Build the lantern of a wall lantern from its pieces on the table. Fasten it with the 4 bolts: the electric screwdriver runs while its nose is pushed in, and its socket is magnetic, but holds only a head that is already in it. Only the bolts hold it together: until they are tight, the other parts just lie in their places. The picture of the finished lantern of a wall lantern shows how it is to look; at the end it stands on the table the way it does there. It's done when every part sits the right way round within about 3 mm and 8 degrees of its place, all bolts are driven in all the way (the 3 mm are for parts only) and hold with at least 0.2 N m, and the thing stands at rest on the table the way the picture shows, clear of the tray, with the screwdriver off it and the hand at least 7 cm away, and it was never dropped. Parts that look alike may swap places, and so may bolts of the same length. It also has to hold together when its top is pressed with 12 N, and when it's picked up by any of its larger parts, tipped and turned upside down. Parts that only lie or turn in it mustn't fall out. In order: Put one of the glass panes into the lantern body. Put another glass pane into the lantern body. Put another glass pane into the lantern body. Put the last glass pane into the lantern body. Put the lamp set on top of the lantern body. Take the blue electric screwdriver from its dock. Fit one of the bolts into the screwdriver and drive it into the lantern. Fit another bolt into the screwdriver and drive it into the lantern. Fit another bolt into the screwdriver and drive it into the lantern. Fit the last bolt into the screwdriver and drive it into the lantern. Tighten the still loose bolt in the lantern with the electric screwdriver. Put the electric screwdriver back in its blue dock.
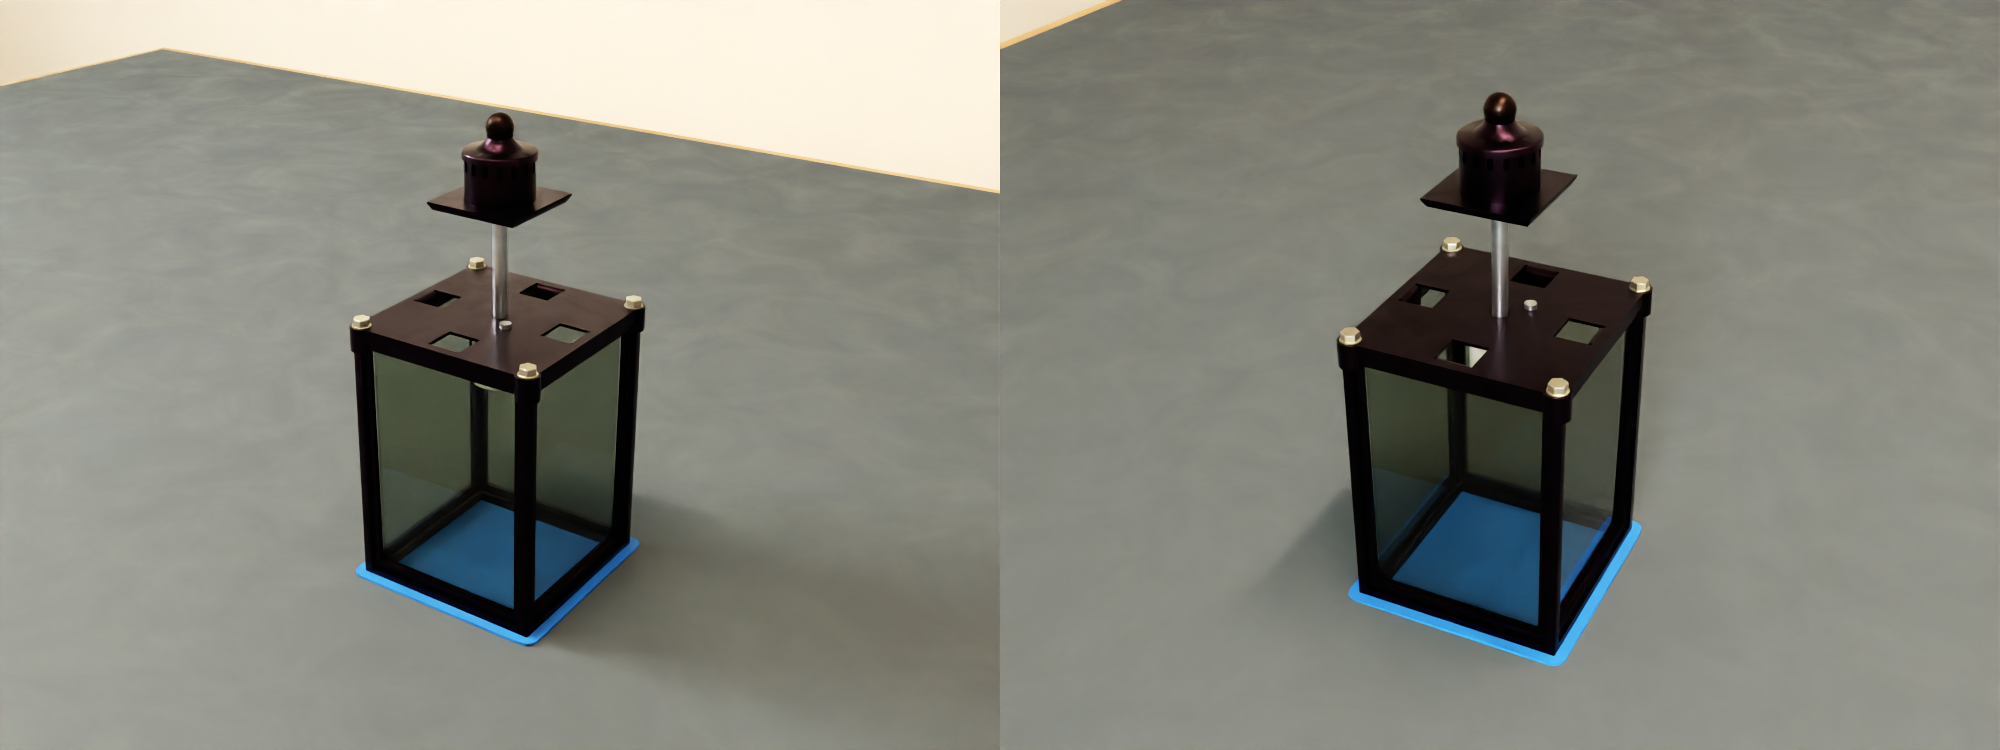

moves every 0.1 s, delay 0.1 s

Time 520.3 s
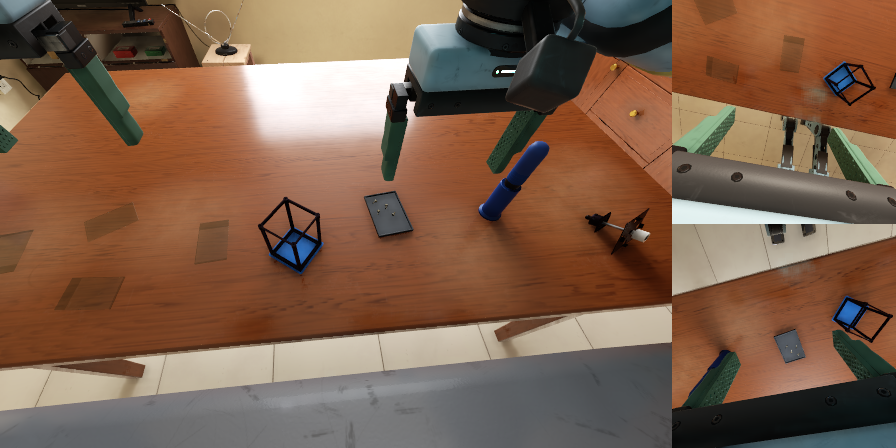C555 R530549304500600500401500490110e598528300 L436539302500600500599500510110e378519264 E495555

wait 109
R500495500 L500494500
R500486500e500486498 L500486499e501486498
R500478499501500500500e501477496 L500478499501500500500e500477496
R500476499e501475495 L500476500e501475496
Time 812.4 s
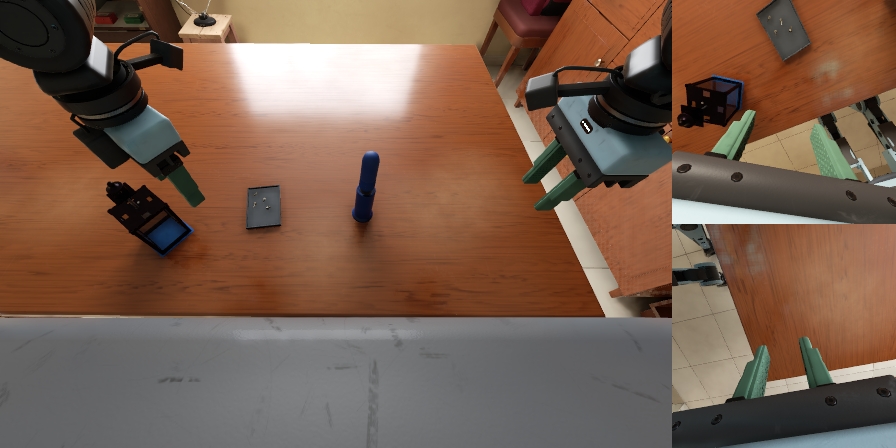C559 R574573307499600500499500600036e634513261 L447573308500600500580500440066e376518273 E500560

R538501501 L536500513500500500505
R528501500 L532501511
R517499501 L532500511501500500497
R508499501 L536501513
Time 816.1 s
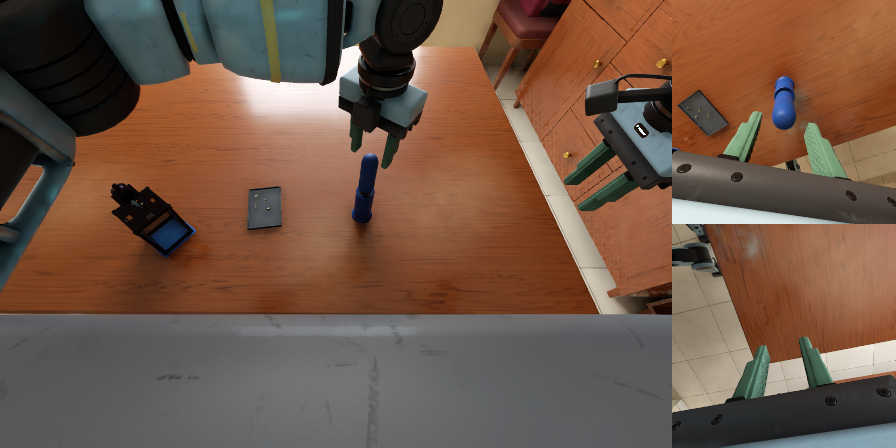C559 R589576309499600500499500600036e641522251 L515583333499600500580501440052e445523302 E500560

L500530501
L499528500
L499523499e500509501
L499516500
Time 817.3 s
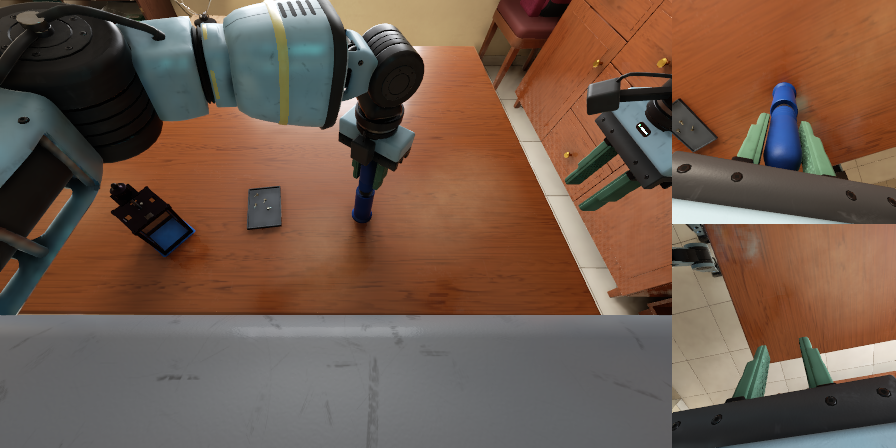C559 R589575308499600500499500600036e641522251 L515598333499600500580501440035e446531303 E500560

hold
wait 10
L500499500
L500495500
L500489500
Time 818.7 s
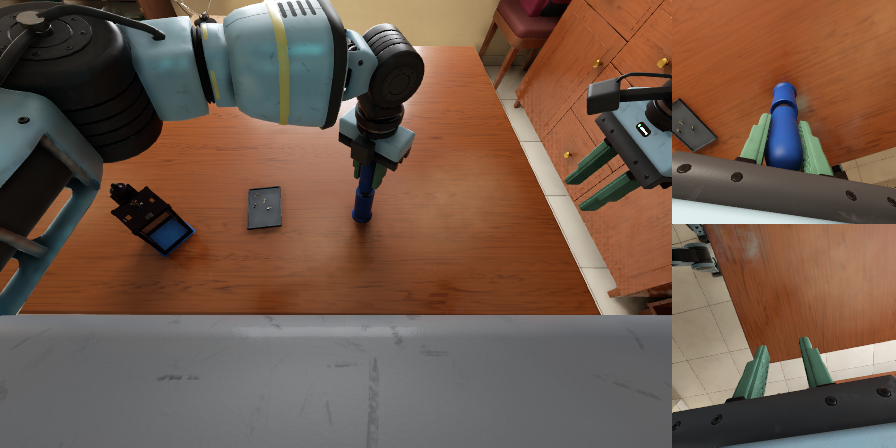C559 R589575308499600500499500600036e641522251 L515598333499600500580501440031e446531303 E500560

L500484500
L500480499
L500476499
L500471500
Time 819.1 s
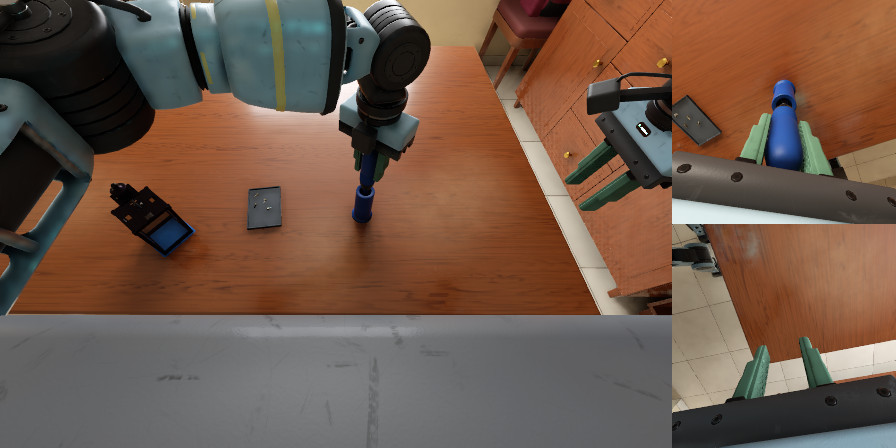C559 R589575308499600500499500600036e641522251 L515591333499600500580501440031e445529303 E500560

L500468501e500482498
Re500499500 L500466502
R500500499 L500466501
L500466501
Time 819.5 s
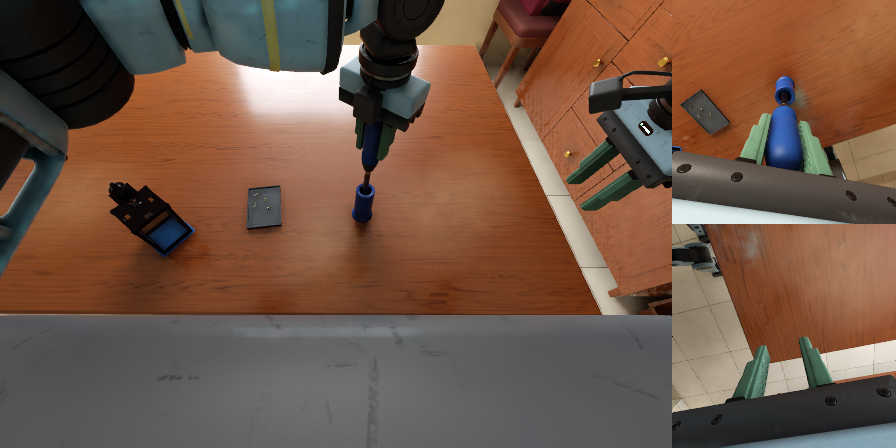C559 R589575308499600500499500600036e641522251 L515579333499600500580501440031e445521302 E500560

L499476499
L500480500
L501489500
hold
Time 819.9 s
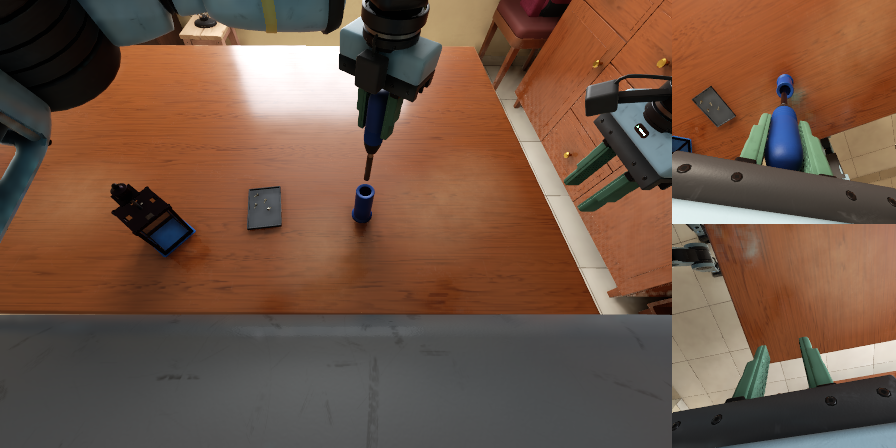C559 R589575308499600500499500600036e641522251 L515567333499600500580501440031e446516301 E500560

L500499500
hold
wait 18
B500502500
B500505500
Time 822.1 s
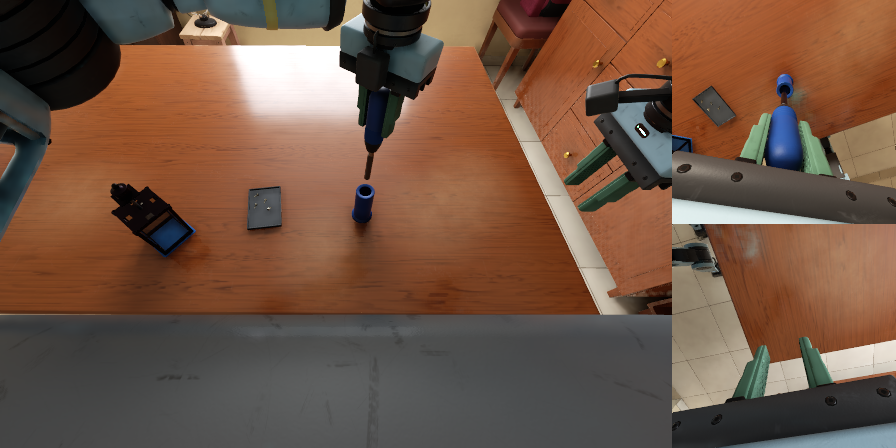C559 R589575308499600500499500600036e641522251 L515567333499600500580501440031e446516301 E500560

B500510500
B500516500
B500522500
L498499500500500499500 B500526500
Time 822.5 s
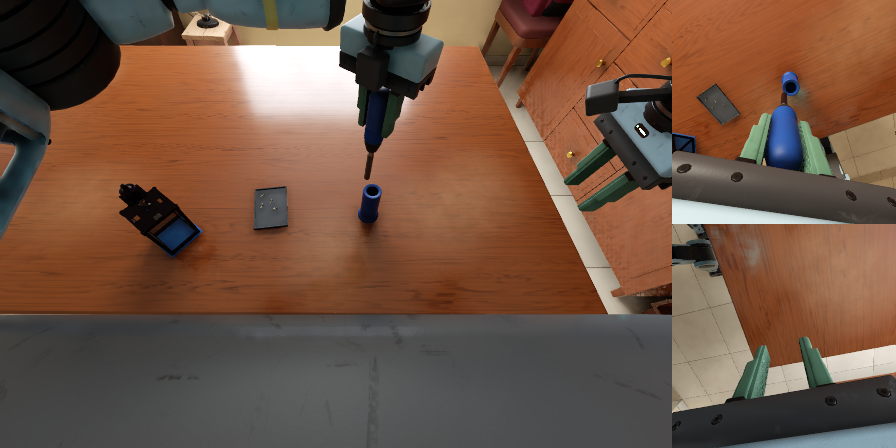C559 R589576308499600500499500600036e641522251 L515567333499600500580501440031e446516300 E500560

B500529500
B500532500
B500534499
B500536499
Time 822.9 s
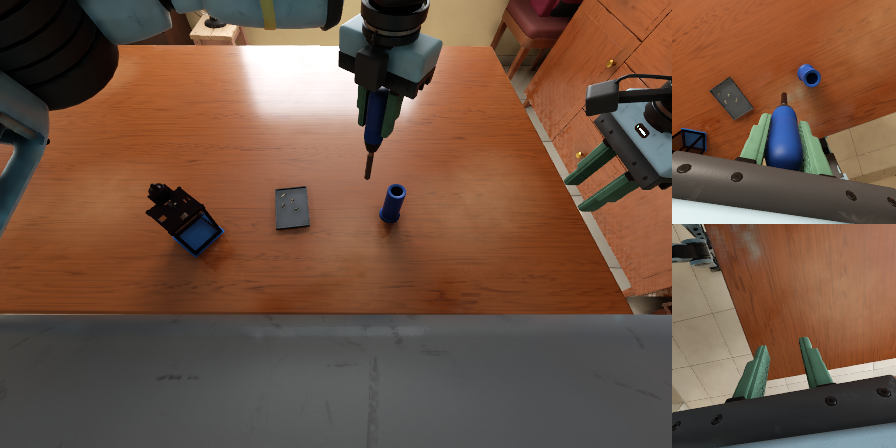C559 R589576308499600500499500600036e643522251 L515567333500600500580500440031e447516301 E500560

B500536500
B500536500
B500536500
B500534500
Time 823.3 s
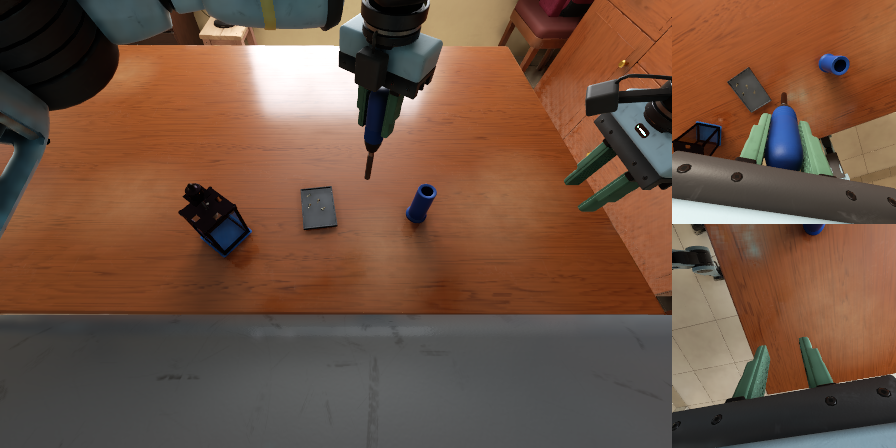C559 R589575308499600500499500600036e643522251 L515567333500600500580500440031e448516301 E500560

B500531500
B500528500
B500524500
B500520500
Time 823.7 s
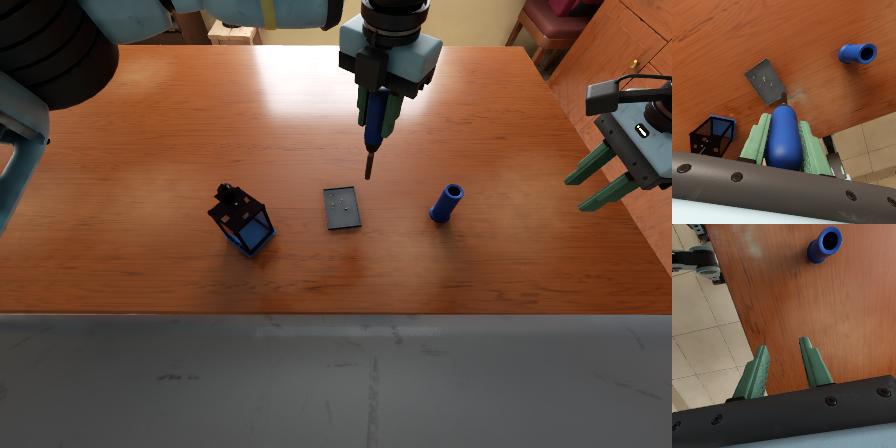C559 R589575308499600500499500600036e643522251 L515567333500600500580500440031e447516301 E500560

B500515499
B500510499
hold
hold
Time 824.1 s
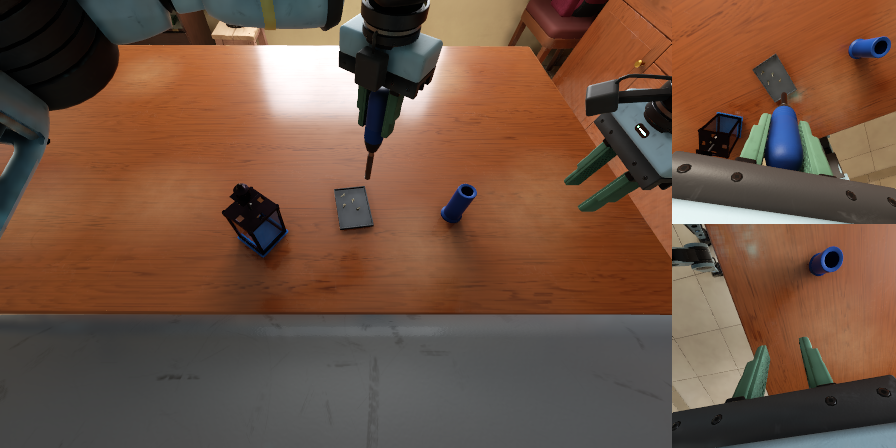C559 R589575308500600500499500600036e642522251 L515567333500600500580500440031e446516301 E500560

hold
hold
hold
hold
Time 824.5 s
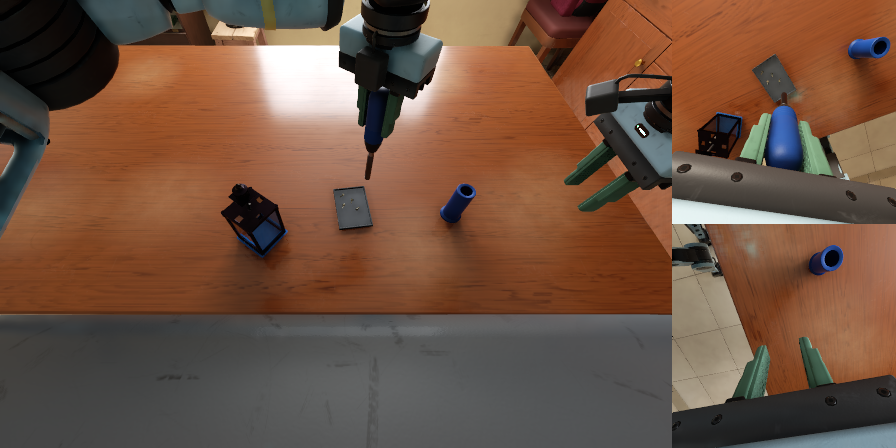C559 R589575308499600500499500600036e641522251 L515567333500600500580500440031e446516301 E500560

hold
hold
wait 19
R497501501500500500503 L497499498
R490505504 L490498493
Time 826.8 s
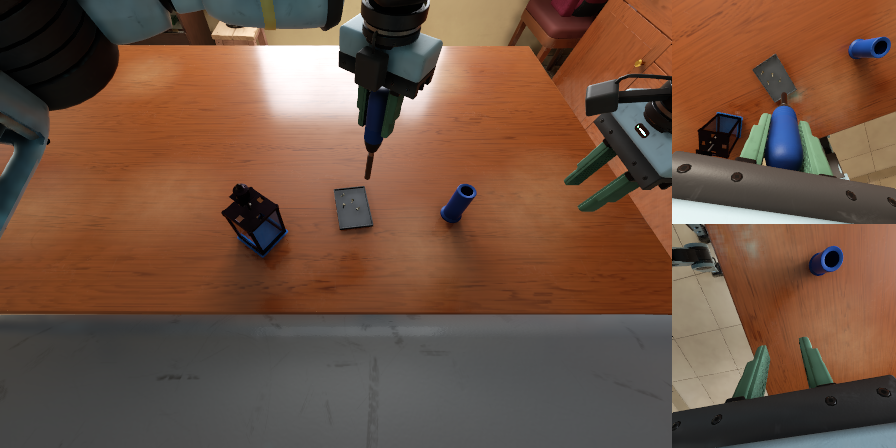C559 R589575308499600500499500600037e641522251 L515567333500600500580500440031e446516301 E500560

R480508508500500500492 L480496488
R470511512 L469495482
R463514515500500500496 L462494477
R458517516e476492538 L458493474e453492493
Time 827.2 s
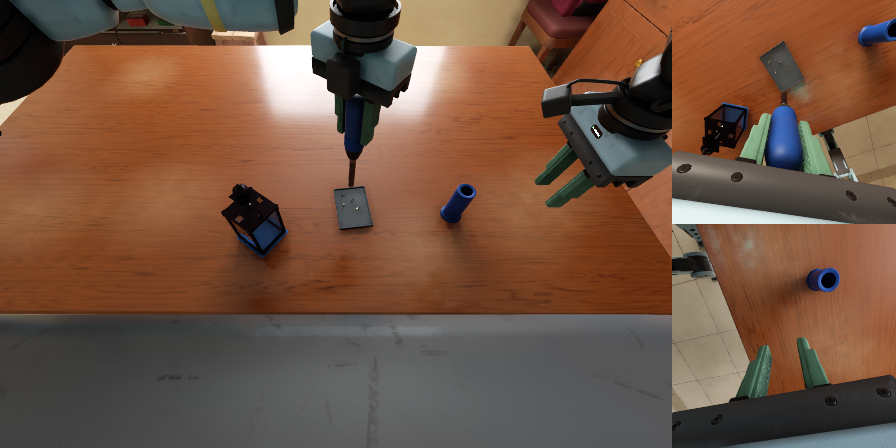C559 R579580312499600500499500600027e638520259 L505566327500600501580501440031e435515301 E500560

R457518517501500500496 L456494473
R458518518 L456495471
R458519519500500500496 L456496471
R457520519e464502536 L456495472e455496482
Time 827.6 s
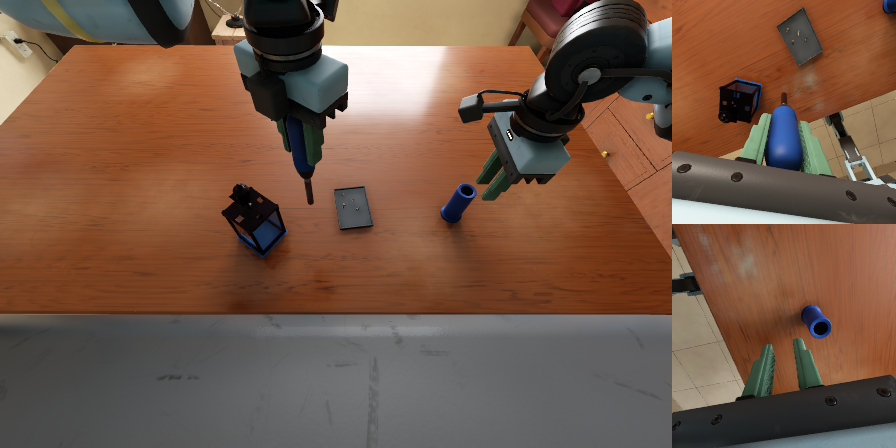C559 R561587320500600500499500600019e626518275 L487564315500600501580500440031e415513296 E500560

R456521519500500501495 L455494473
R455520519501500501500 L455493473
R456521518501500500496 L455495473
R457517518e459508525 L456493473
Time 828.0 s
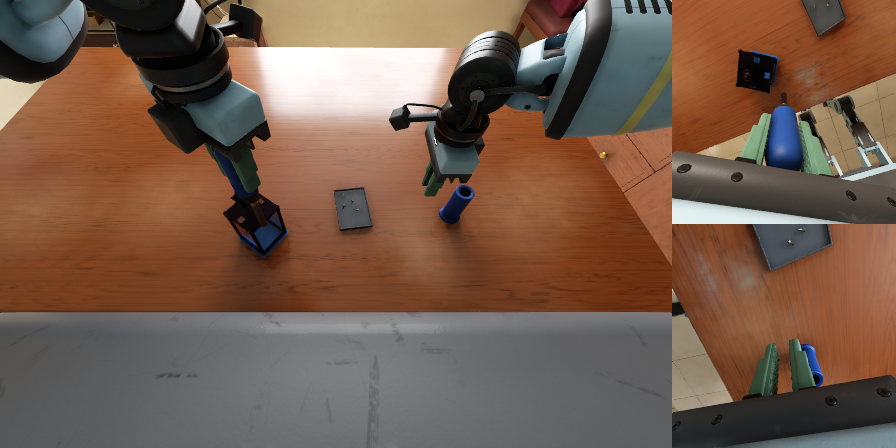C559 R542598329500600499499501600010e609523291 L468563303500600501580500440031e395514288 E500560

R460517517 L459495476e463503469
R464516517 L465498482
R469511516 L471502495
R478514509 L472517508
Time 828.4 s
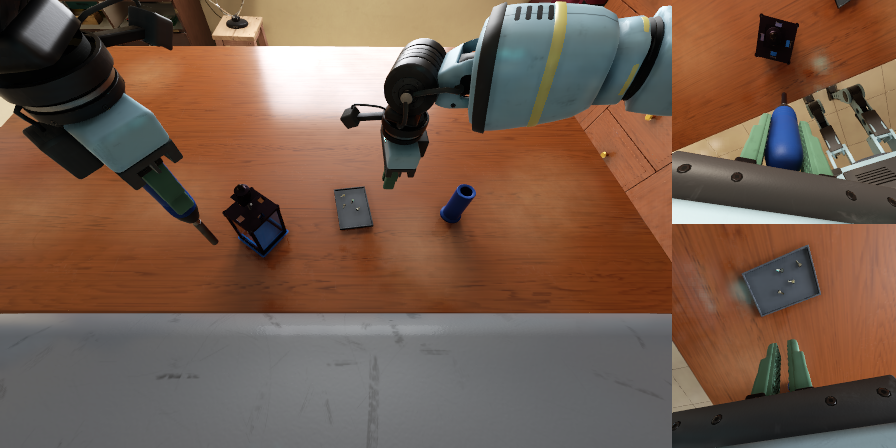C559 R525604336500600500499500600010e591525300 L451561294500600501580500440031e379515275 E500560

R486506507500500500503 L474522519
R494502503 L477525524
R499501500 L481523523
R501500499500500501495 L487518518
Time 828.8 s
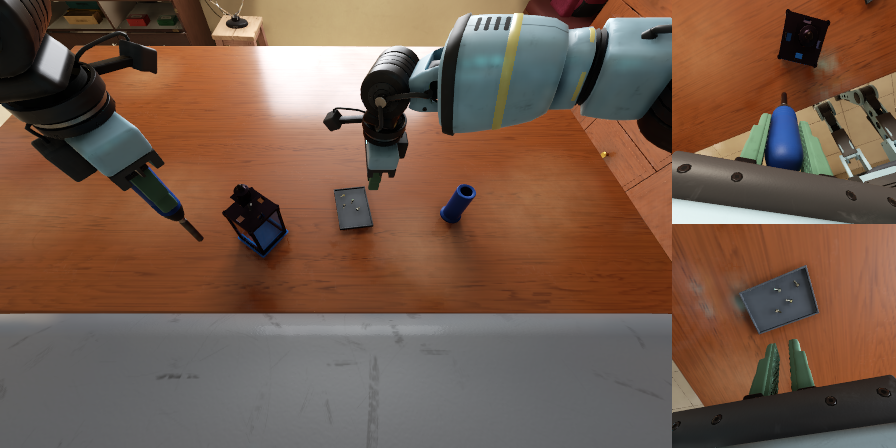C559 R519607338500600500499500600013e584528302 L441571302500600500580500440031e372522269 E500560

L493511512
R500500500 L497504506
hold
hold
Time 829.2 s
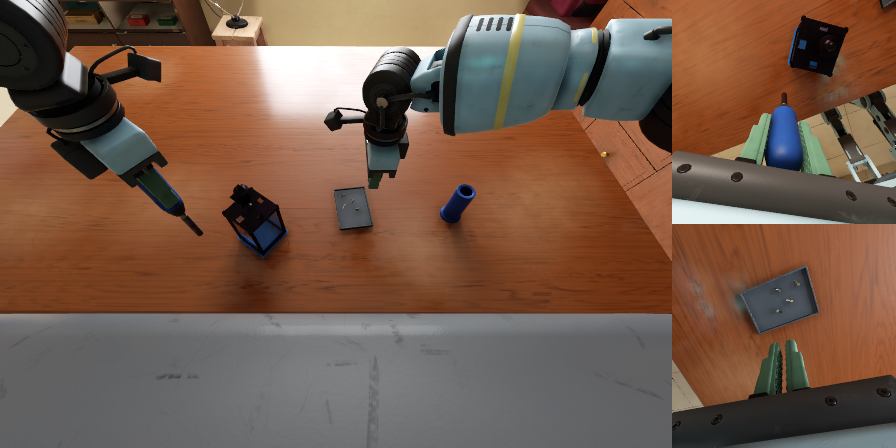C559 R519607338499600500499500600007e584528302 L438575306500600500580500440031e371525268 E500560

hold
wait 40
R500500500501499499500
R500503500502495498500
R499508500503490497500
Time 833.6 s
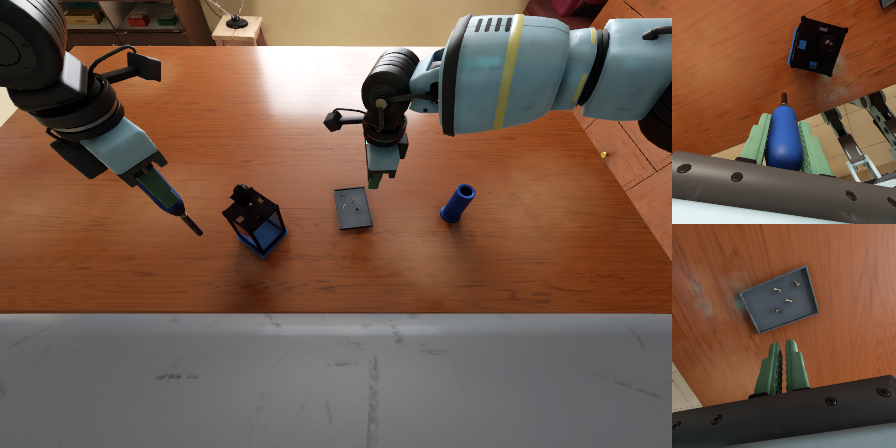C559 R519607338500600501497499600007e584528302 L438575306500600500580500440031e371525268 E500560

R497515501505483495500
R494520501506476492500
R493523501506471489500
R494523502507469488500
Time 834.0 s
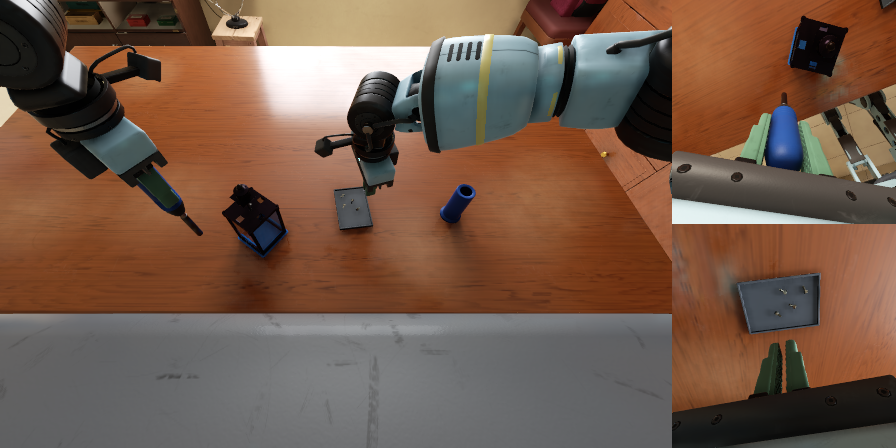C559 R518614338508599509468494595007e580530303 L438575306500600500580500440031e371525268 E500560

R495522502506470488500
R496520501504473487500
R497516501503479489500
R498510501502486492500
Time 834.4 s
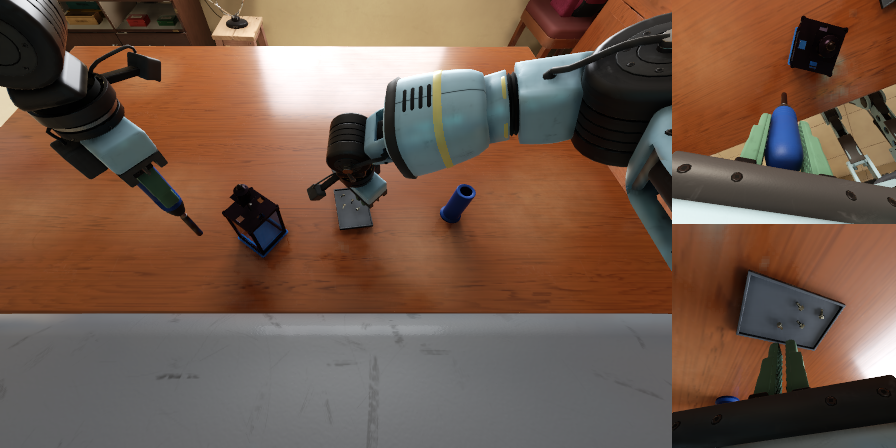C559 R516623339520595523431497572007e570533305 L438575306500600500580500440031e371525268 E500560

R499505501501493496500
hold
hold
R500500500500500500500
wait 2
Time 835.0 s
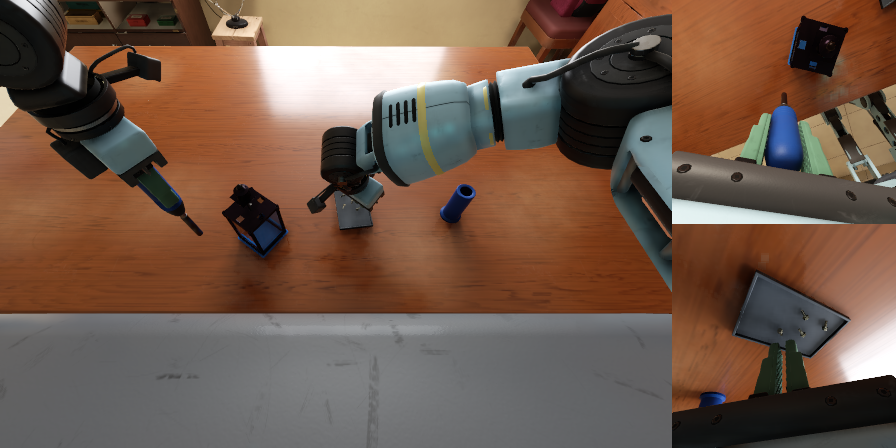C559 R515625339522594526424500565007e566534305 L438575306500600500580500440031e371525268 E500560

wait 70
R500501500
R500503500
R500505500
R500505500
R500504500
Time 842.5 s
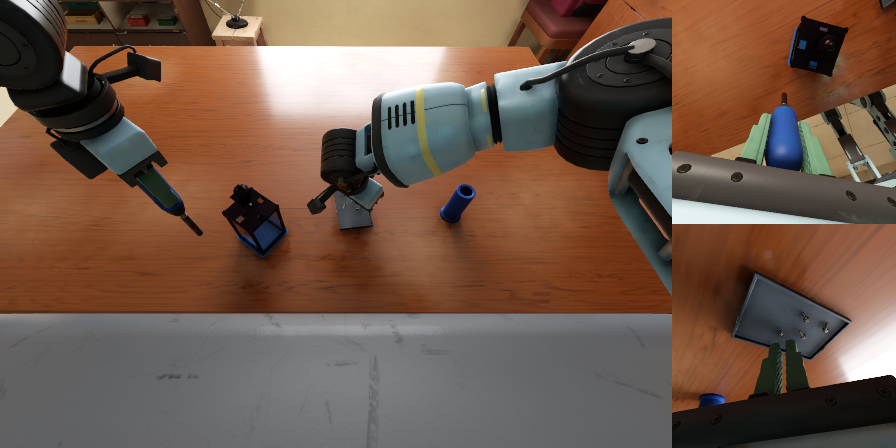C559 R515626339522594526424500565007e566535305 L438575306500600500580500440031e371525268 E500560

R500504500
R500503500
R500502500
R501501500
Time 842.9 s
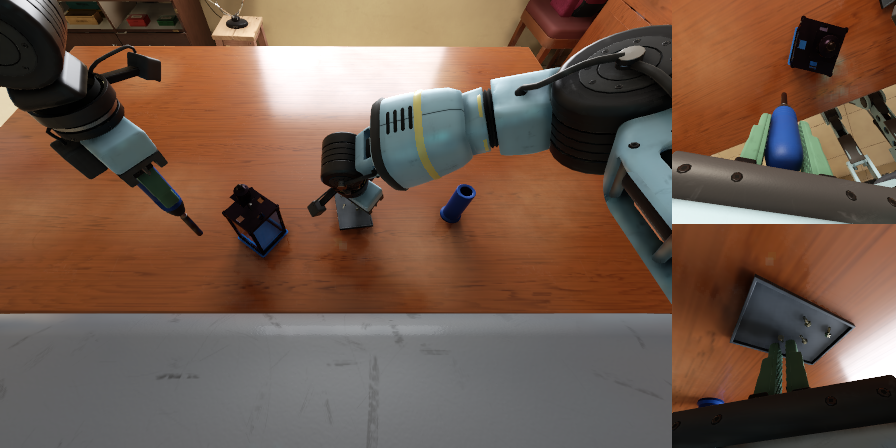C559 R515628339522594526424500565007e566536305 L438575306500600500580500440031e371525268 E500560

R501502500
R500502500
hold
R500502500
